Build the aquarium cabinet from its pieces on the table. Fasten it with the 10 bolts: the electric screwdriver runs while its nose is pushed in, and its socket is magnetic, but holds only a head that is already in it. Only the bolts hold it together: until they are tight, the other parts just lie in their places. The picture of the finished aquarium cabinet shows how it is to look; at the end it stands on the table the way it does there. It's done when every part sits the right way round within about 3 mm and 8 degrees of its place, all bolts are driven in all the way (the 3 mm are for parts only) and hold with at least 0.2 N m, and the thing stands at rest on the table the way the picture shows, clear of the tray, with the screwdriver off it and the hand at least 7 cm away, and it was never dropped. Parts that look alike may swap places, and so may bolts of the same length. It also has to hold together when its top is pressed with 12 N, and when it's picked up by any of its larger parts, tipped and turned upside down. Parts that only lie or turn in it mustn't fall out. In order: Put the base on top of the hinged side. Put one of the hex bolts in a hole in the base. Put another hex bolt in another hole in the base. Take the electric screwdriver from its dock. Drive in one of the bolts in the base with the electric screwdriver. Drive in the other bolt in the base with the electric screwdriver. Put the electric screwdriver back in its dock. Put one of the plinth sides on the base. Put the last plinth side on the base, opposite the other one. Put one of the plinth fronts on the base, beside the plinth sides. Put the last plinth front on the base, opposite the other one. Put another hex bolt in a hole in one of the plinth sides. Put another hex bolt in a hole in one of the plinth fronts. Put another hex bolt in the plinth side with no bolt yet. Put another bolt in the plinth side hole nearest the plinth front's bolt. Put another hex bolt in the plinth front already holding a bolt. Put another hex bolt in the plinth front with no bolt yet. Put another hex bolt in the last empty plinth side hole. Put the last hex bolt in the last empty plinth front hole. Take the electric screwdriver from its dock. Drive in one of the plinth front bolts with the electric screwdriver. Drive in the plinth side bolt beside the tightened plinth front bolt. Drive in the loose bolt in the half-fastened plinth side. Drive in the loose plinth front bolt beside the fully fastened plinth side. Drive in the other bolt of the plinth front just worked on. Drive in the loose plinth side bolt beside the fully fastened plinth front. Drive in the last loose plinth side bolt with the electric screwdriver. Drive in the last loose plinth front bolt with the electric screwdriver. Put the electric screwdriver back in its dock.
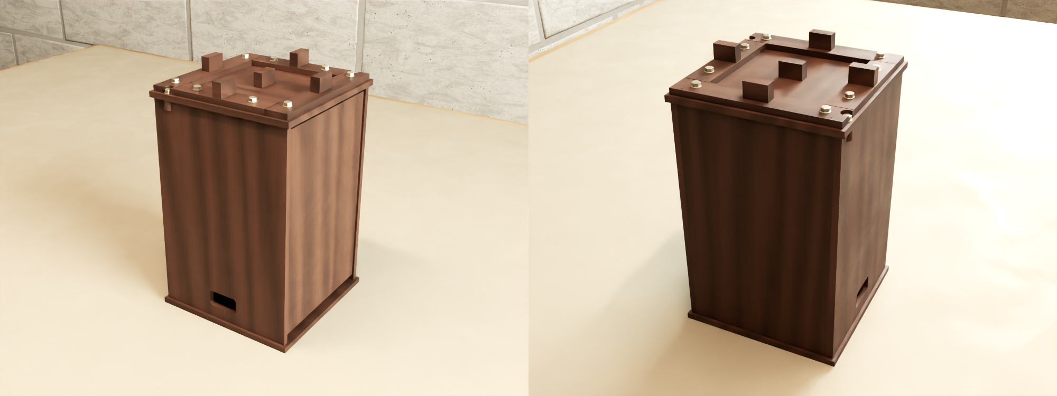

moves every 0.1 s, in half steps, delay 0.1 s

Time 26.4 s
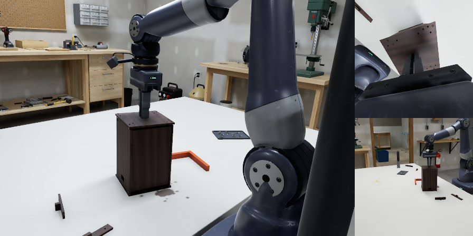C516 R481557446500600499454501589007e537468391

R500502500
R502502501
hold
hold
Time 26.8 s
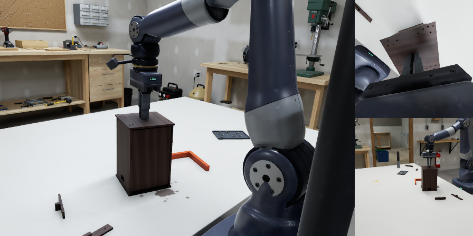C516 R480557446500600499454501589007e537468392

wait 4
R500502500500500500514
R500502500500500500509
hold
hold
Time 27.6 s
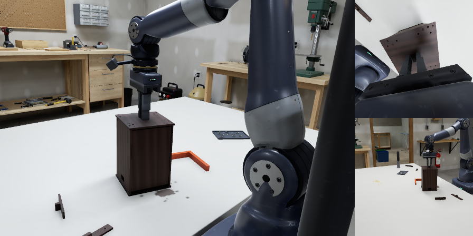C516 R480558446501600500454501589016e537468392

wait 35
R503498499
R503490499
R503482499
R500472500
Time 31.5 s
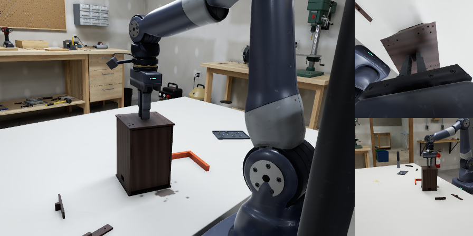C516 R481556446500600500454501589016e537468391

R500468500
R500468500
R503472499
R502480501
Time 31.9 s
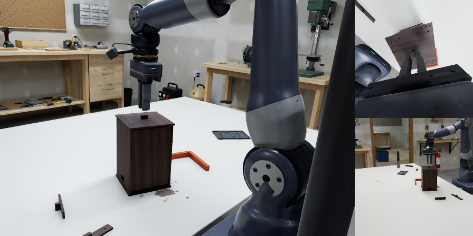C516 R480550446500600500454501589016e539468390

R501486503
R500492500
hold
hold
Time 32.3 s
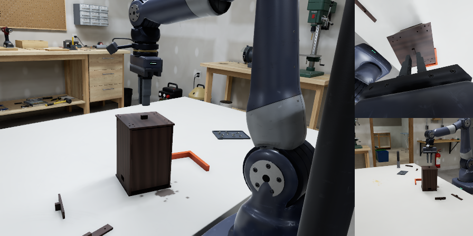C516 R480548446500600500454501589016e539468390

R502500501
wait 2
B500494500
B500482500
B499467500
B499454500
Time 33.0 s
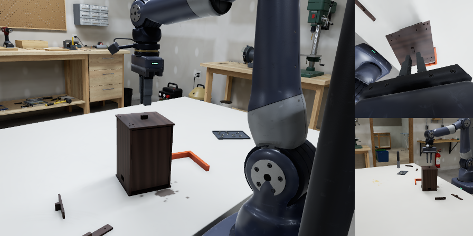C516 R482548448501600500454501589016e541468392

B499445501
B499442501
B499443500
B499449500
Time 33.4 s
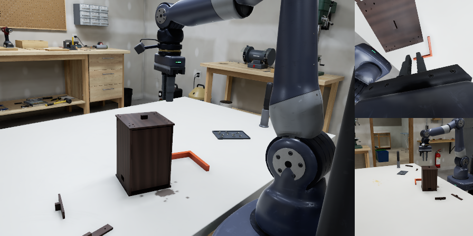C516 R498548464500600499453501589016e557468408

B499457500
B499470500
B500485500
R497498497500500500500
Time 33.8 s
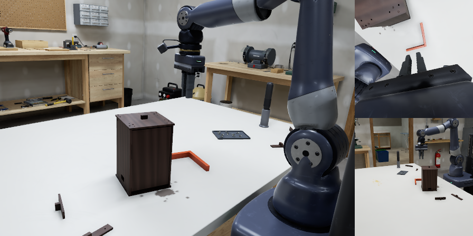C516 R512548478500600499453501589016e570468421

hold
hold
hold
R502500501
hold
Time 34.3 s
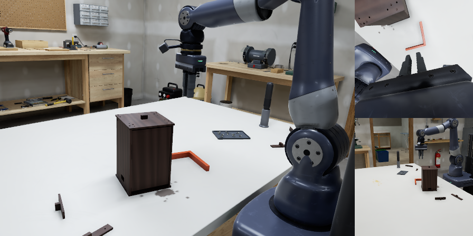C516 R512548478500600499453501589016e571468422

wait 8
R502500501500500500540
R509502510500500500540
R516504523501500498540
R528508541502502496540
R537516554502504495540
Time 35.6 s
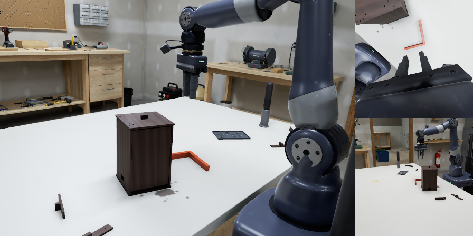C516 R513548480501600499453501589035e570468423

R545522566505504493540
R550524575507504490537
R553524578508506488500
R555526579506506487500
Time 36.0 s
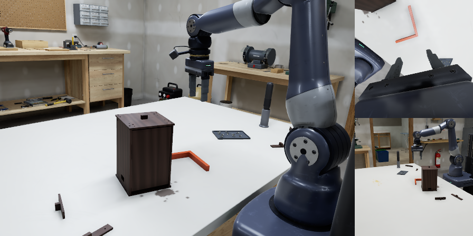C516 R522552494506600502456501590071e568469429

R558530581506506485500
R558530582508506486500
R553530578508508486500
R553530578506508485500
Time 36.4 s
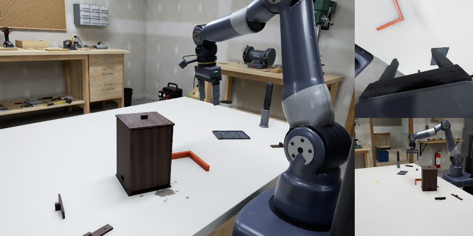C516 R534559511516599506460501592090e566473439

R551530577506506485500
R553526578509506484500
R550524575508506486500
R551528577506506485500
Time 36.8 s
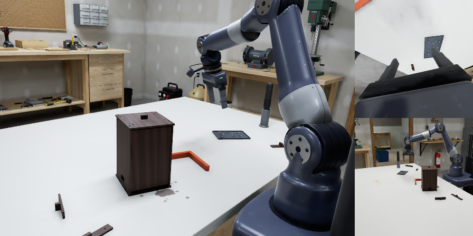C516 R545565528527596509465501594090e564479451

R548528574506506487500
R546528573505506489500
R541526564504504491500
R537526556503502493500
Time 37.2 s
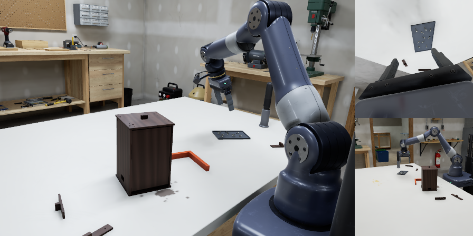C516 R556571545536592511470500595090e563488464

R528522541504502495500
R521518527
R512512512501500498500
hold
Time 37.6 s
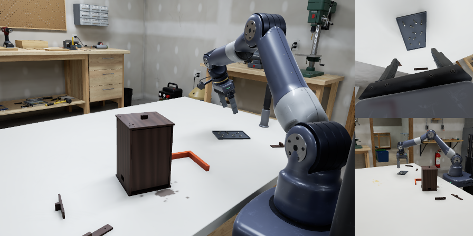C516 R562577554540591512472500596090e564495472

hold
hold
hold
hold
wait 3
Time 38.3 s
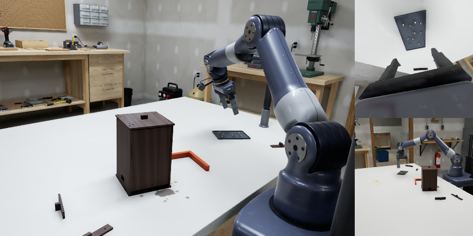C516 R563577555541591512471500596090e564495472

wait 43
R503496499
R507488499
R512492497502496495460
R520518494508488482460
R526544490511480470460
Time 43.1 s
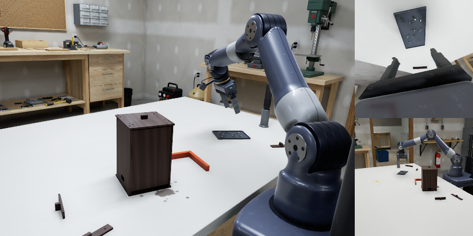C516 R565577555543589514469500595082e564494472

R528554491514474463462
R527554494518472460500
R524552495521472463500
R521550496521474468500
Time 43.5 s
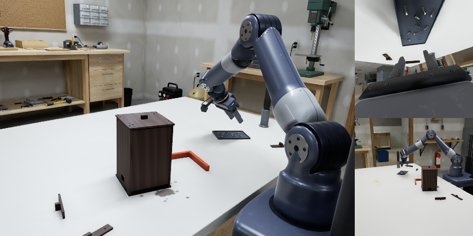C516 R570588553561572533452500588046e560495471

R519544497518480473500
R518538499513484480500
R514532502508490488500
R510522502
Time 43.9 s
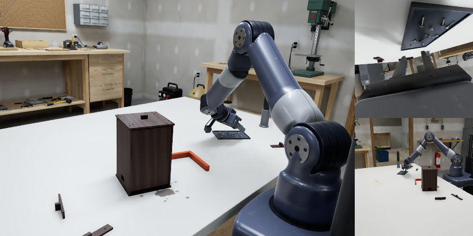C516 R574598553567555550440500580040e557500474

hold
R503500499
hold
hold
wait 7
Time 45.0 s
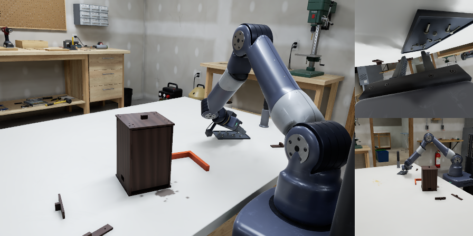C516 R575600554567555551439500580040e557502475

hold
R500498500502500501473
R502502501
R504506500
R506508501500498500500
R506510501
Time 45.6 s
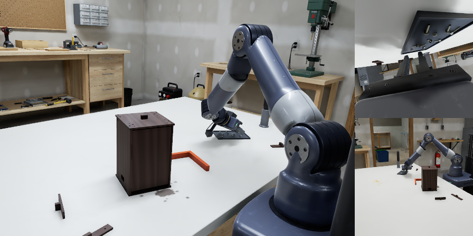C516 R575601554567554551440500580020e557502476

R504510500
R504510502
R504508502
R504506502
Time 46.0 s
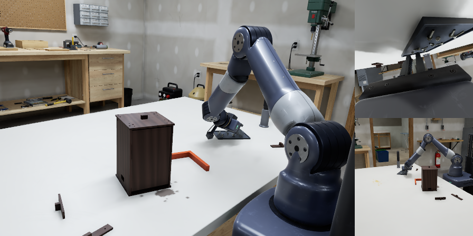C516 R576603554566554551439500579013e557503477

R504502502
R504502500
R503502499
R500498500
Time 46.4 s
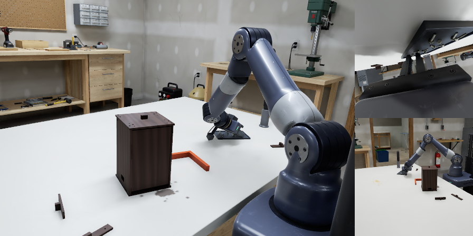C516 R577604555566554551439500579013e557504477

hold
hold
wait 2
R501498498500500500487
hold
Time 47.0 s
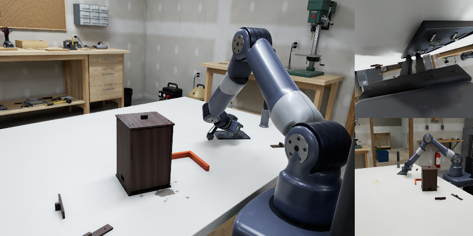C516 R577604555566555551439500579013e557504477

hold
hold
hold
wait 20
R501494498
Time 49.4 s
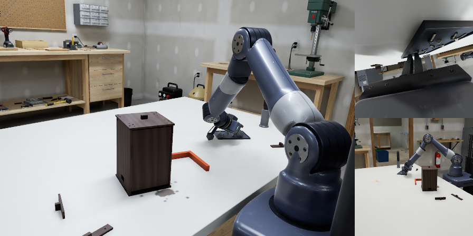C516 R577604555566554551439500579006e557504477

R501480498
R493466490499500502500
R481458470496500505500
R464454447493502510500
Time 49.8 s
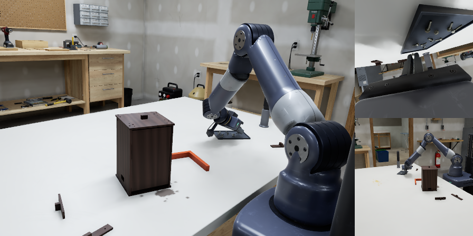C516 R576599553566555551439500579006e557501475

R452454431488502517500
R445458423485502520500
R444460418484504521500
R446462415483504523500
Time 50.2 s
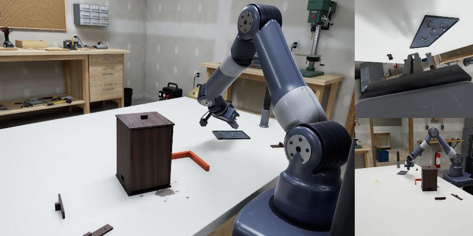C516 R565590539559567545440499580006e557489463

R446462410482504525500
R447464413482504527500
R445464412481504529500
R447464417481502529500
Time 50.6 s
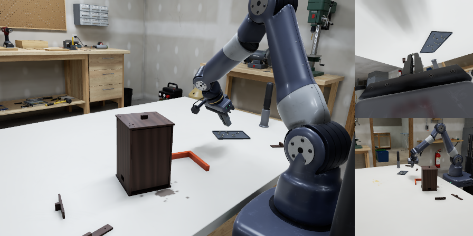C516 R553582520546582535442498581006e560479448

R449464418478502530500
R447464417478504530500
R446466419480504530500
R442466418480504530500
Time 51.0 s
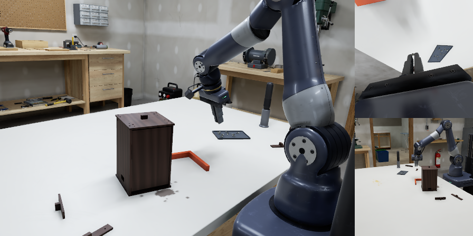C516 R542574502528594522444498583006e566472435

R441464417479504532500
R442464418482504531500
R442464418482504531500
R444464418482504531500
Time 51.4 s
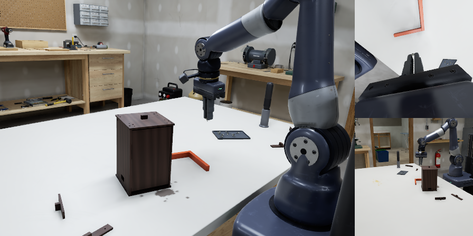C516 R529566485506599508447496585006e572468424

R446462419483504529500
R447462417483504528500
R445464417483504528500
R444466414484504526500
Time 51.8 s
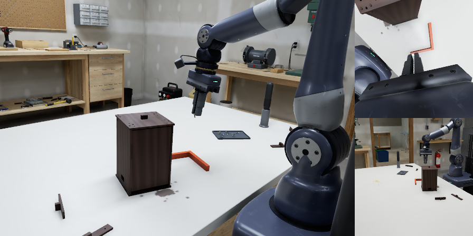C516 R517559467485599497451495587006e579466415

R445464417485502524500
R445466421488502523500
R449474432489502519500
R461486445492502514500
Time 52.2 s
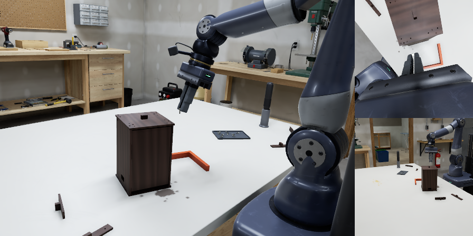C516 R505552450468594489453495588006e585465408

R474502464
R485510480498500504500
R494508493
hold
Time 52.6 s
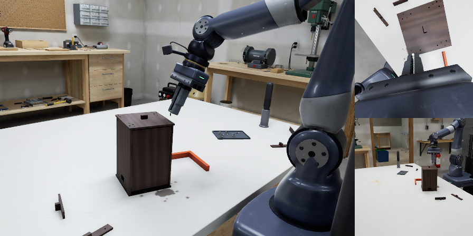C516 R500552443464592486454495589006e586465407

hold
hold
hold
R500500500
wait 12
R502502501
R504506502
R504510502498500499500
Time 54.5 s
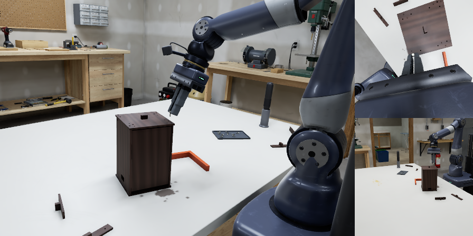C516 R500552443464592486454495589006e586465407

R504510502
R501510503
R502510501
R502508501
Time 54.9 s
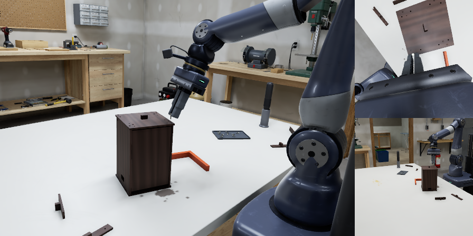C516 R500554443464592485454496589006e585465408

R502506501
hold
R502502501
R502504501
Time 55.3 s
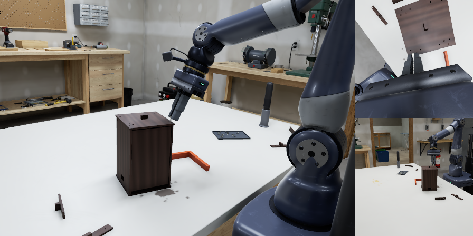C516 R501556443464592485454496589006e584465408

R500504500
R500504500
hold
hold
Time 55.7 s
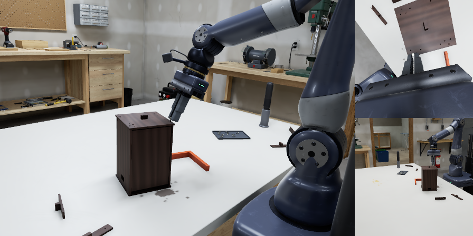C516 R501557443464592485454496589006e584465408

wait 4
R502500501500500500514
R502500501500500500506
hold
hold
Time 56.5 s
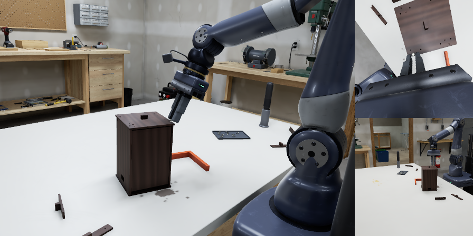C516 R501557443464592485454496589012e584465408

hold
hold
hold
R500494500
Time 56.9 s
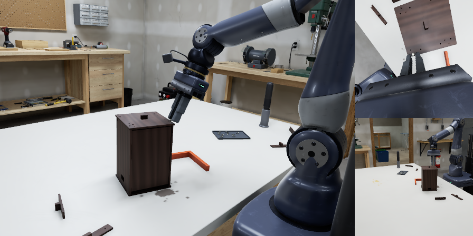C516 R501557443464592485454496589012e584465408

R500488500
R500480500
R502476501
R502484501
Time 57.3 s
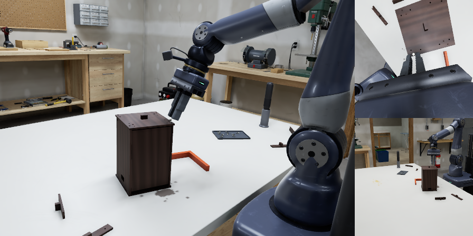C516 R501555443464592485454496589012e585465408

hold
hold
hold
hold
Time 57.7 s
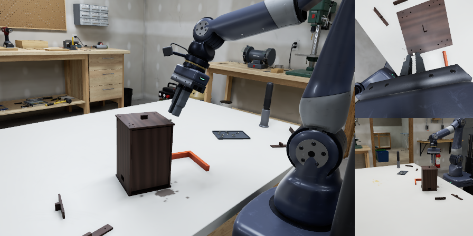C516 R501553443464592485454496589012e586465407

hold
hold
hold
hold
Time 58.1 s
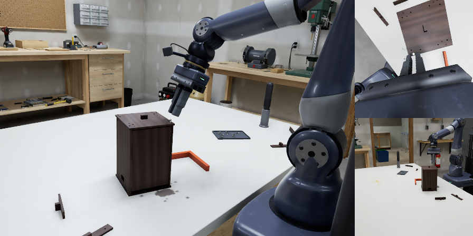C516 R501553443464592485454496589012e586465407

hold
hold
hold
hold
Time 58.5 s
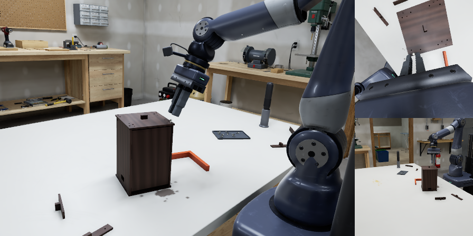C516 R501553443464592485454496589012e586465407

hold
hold
hold
hold
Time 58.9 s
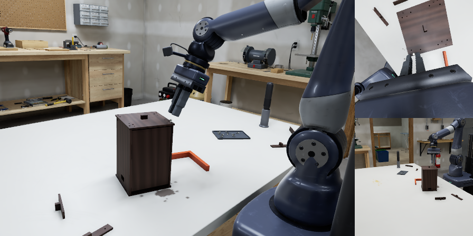C516 R501553443464592485454496589012e586465407

hold
hold
hold
hold
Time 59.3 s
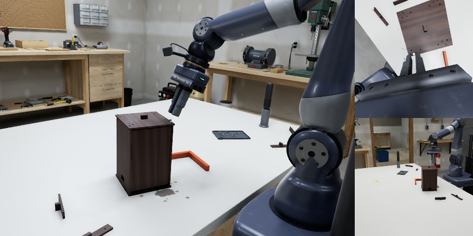C516 R501553443464592485454496589012e586465407

hold
hold
hold
hold
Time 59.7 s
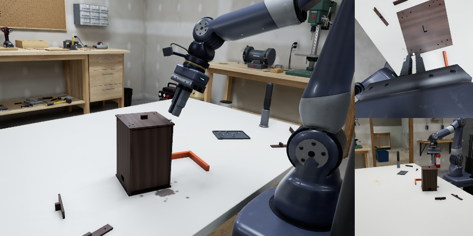C516 R501553443464592485454496589012e586465407

hold
hold
hold
hold
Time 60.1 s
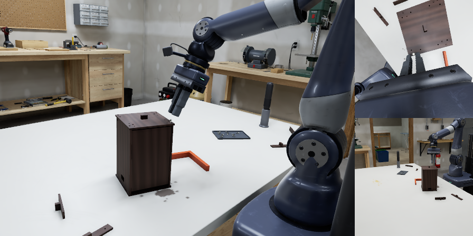C516 R501553443464592485454496589012e586465407

hold
hold
hold
hold
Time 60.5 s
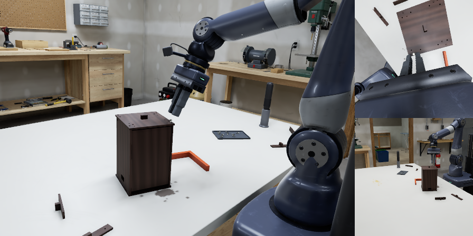C516 R501553443464592485454496589012e586465407

hold
hold
hold
hold
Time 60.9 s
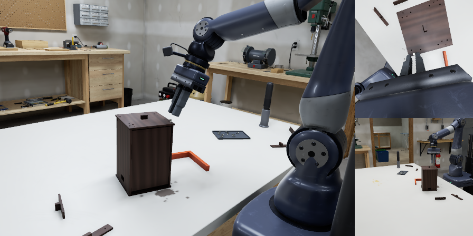C516 R501553443464592485454496589012e586465407

hold
hold
hold
hold
